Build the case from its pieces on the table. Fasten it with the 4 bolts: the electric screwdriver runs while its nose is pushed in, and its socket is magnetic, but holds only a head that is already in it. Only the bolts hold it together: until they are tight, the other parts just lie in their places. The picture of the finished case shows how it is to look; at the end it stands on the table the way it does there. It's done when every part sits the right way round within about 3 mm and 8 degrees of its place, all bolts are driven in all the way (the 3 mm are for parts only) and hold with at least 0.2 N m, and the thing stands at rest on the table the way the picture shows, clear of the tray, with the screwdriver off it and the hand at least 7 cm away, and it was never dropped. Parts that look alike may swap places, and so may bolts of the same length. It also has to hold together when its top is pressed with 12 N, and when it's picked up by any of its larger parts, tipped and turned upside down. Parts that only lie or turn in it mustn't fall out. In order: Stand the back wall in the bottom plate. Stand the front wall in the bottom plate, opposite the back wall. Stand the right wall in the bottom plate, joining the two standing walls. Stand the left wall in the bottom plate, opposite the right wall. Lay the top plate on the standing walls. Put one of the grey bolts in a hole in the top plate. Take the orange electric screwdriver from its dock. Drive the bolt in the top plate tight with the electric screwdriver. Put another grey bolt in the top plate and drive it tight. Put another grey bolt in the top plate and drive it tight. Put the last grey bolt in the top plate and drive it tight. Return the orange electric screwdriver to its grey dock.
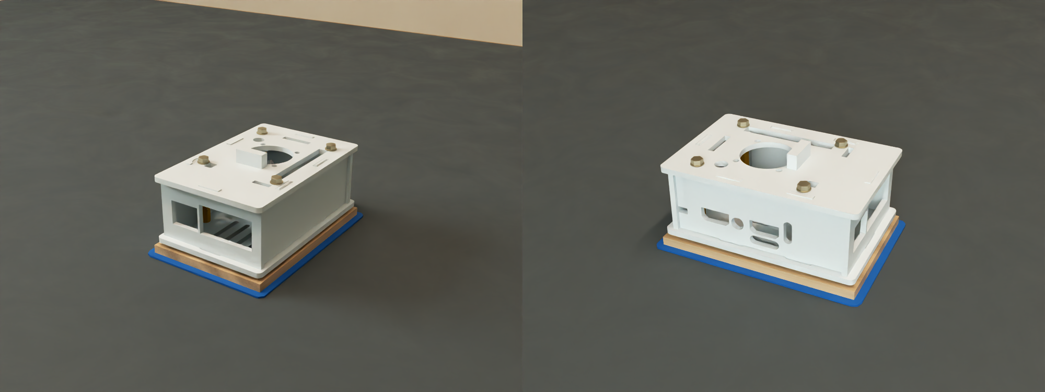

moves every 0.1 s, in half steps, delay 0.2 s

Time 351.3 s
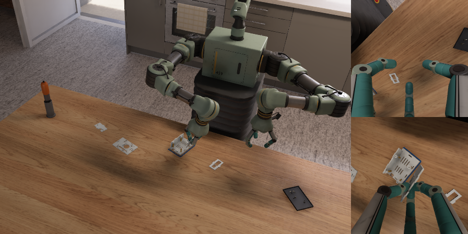C538 R531766553479595525577531445000t500492646i507506644m496506645e490700583 L601754539500600500588500452061t500539641i534481641m467480641e671699543

hold
hold
hold
hold
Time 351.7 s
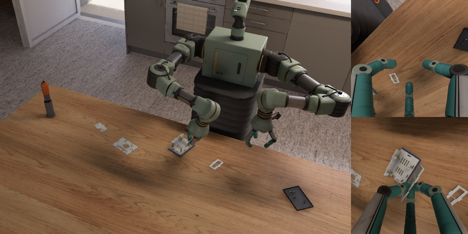C538 R531766553479594526573533440000t500492646i507506644m496506645e490700583 L601754539500600500588500452061t500539641i534481641m467480641e671699543

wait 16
R496508505
R492522510
R487538513501502502500
R485548517
R485548517
R485544517501500502500
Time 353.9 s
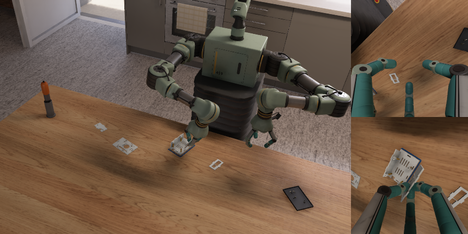C538 R530770554478594526573533440000t500492646i507506644m496506645e489703584 L601754539500600500588500452061t500539641i534481641m467480641e671699543

R487532513
R488524511
R491516508
R493512507
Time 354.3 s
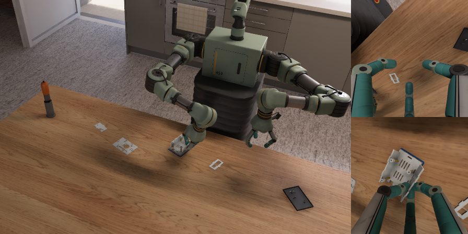C538 R528777556478594527572534440000t500492646i507506644m496506645e487707584 L601754539500600500588500452061t500539641i534481641m467480641e671699543

hold
hold
hold
hold
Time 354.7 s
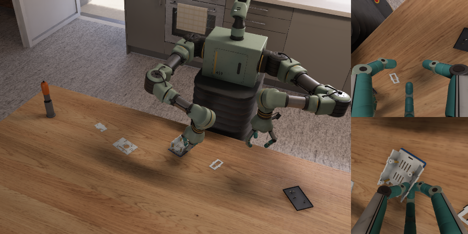C538 R527778557478594527572534440000t500492646i507506644m496506645e487708585 L601754539500600500588500452061t500539641i534481641m467480641e671699543

hold
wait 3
R498500501498500501500
hold
R500498500495498503500
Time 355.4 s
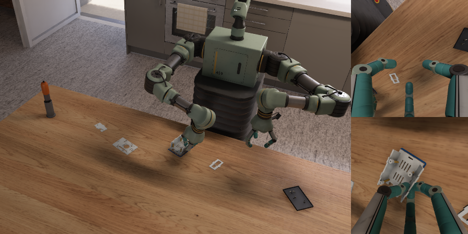C538 R527778557478594527572534440000t500492646i507506644m496506645e487708585 L601754539500600500588500452061t500539641i534481641m467480641e671699543

R500500500493498505500
R500500500491496508500
R501500502490496510500
R501500502489496505500
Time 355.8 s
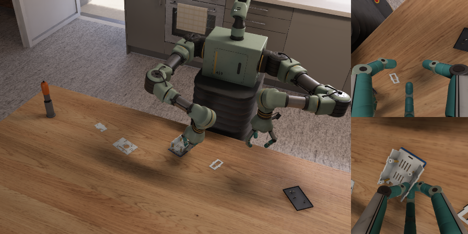C538 R527778556476594525572534440000t500492646i507506644m496506645e487708585 L601754539500600500588500452061t500539641i534481641m467480641e671699543

R499500503488498501500
R498500504487498495500
R496500505487500487500
R494500509486502483500
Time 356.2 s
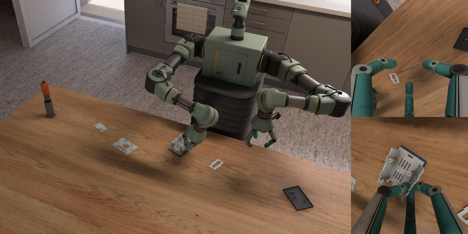C538 R527778556473594519572533439000t500492646i507506644m496506645e486708585 L601754539500600500588500452061t500539641i534481641m467480641e671699543

R492500510484502477500
R491500511483502475500
R489500512482502474500
R489502512485502474500
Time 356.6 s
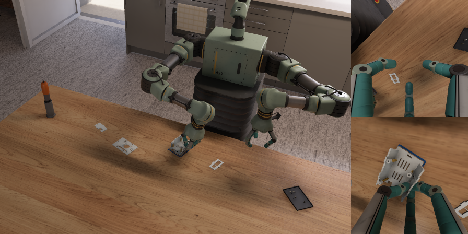C538 R527778557481597512574522437000t500492646i507506644m496506645e479711590 L601754539500600500588500452061t500539641i534481641m467480641e671699543

R488504511486502476500
R490504510488502479500
R491504508489502483500
R493504507491502487500
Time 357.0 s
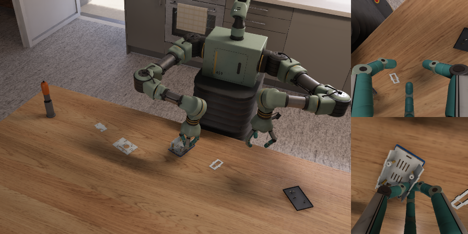C538 R526778558493600505575509435000t500492646i507506644m496506645e473714595 L601754539500600500588500452061t500539641i534481641m467480641e671699543

R495504506491500487500
hold
R496504505495500493500
hold
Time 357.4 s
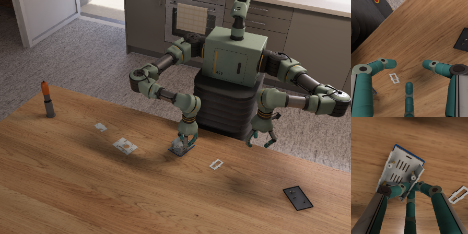C538 R525778558501600499575498434000t500493646i507506644m496506645e467717600 L601754539500600500588500452061t500539641i534481641m467480641e671699543

hold
hold
hold
hold
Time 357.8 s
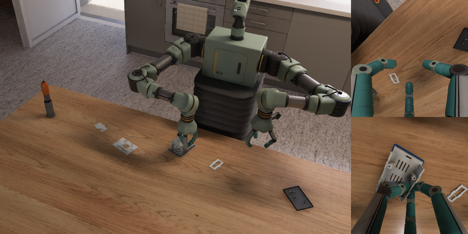C538 R525778558503600497575496434000t500493645i507506644m496506645e467718601 L601754539500600500588500452061t500539641i534481641m467480641e671699543

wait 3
R501500504501500502500
R502496503505500504500
R506492498516500513500
R512490492530498526500
R517488486540498533500
R520486484542498537500
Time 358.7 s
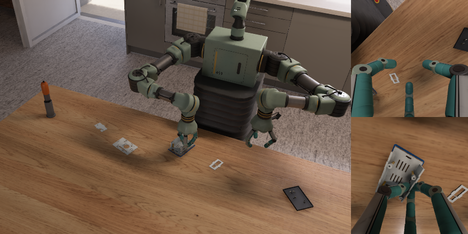C538 R525778558500600502575501434000t500493646i507506644m496506645e470716597 L601754539500600500588500452061t500539641i534481641m467480641e671699543

R519486485536498531500
R512488489526498524500
R505490494516500516500
hold
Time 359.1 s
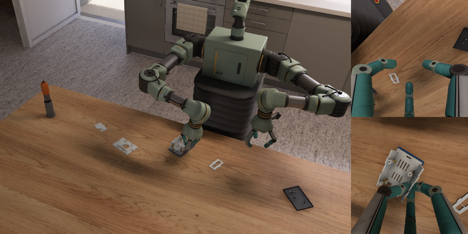C538 R528776556483596522573528438000t500493646i507506644m496506645e485708586 L601754539500600500588500452061t500539641i534481641m467480641e671699543

R500494500
R501496502
hold
hold
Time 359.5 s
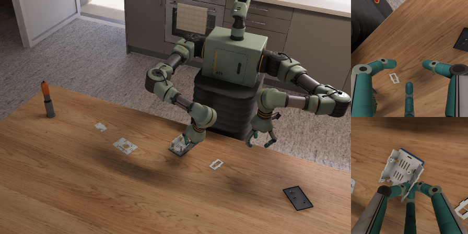C538 R528776556478594527572534439000t500493646i507506644m496506645e488706584 L601754539500600500588500452061t500539641i534481641m467480641e671699543

hold
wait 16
R496502505496500498500
R493508507493502497500
R490510510
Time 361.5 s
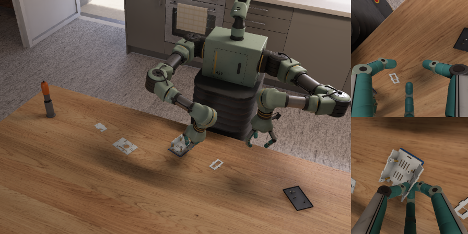C538 R528776556478594527572534439000t500493646i507506644m496506645e488706584 L601754539500600500588500452061t500539641i534481641m467480641e671699543

R490510510496502498500
R493510507
R496510505
hold
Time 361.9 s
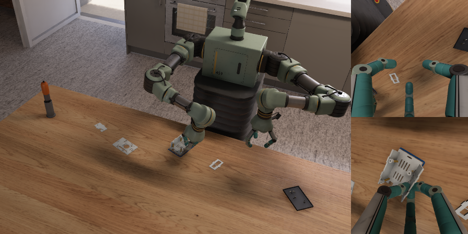C538 R527777556479595524572532438000t500493646i507506644m496506645e485708586 L601754539500600500588500452061t500539641i534481641m467480641e671699543

hold
hold
hold
hold
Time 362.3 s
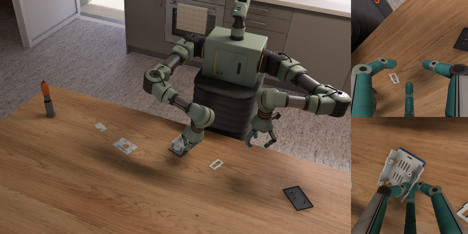C538 R527778557479595524572532438000t500493646i507506644m496506645e485709586 L601754539500600500588500452061t500539641i534481641m467480641e671699543

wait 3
R498498501498500501500
R500498500495498503500
R499498498493498505500
R502500499492496506500
R502500499490496507500
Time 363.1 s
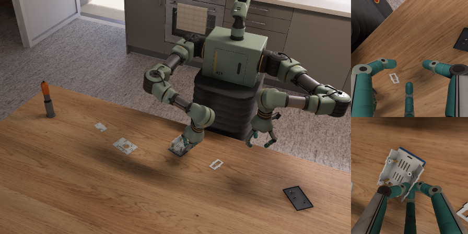C538 R527778556478595523572532438000t500492646i507506644m496506645e486709586 L601754539500600500588500452061t500539641i534481641m467480641e671699543

R501500502490496507500
R501500502488496503500
R498500504487498499500
R497500507487500492500
